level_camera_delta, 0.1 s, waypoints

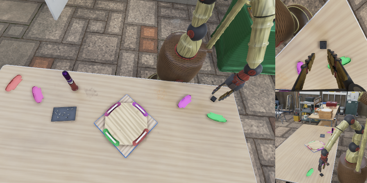R 641 872 432, -16 98 -11, 74 4 -67, 48. Base. Camera 959, 7 89 45, 100 -8 0

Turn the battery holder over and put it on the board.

R530531515500501498500 B500501500
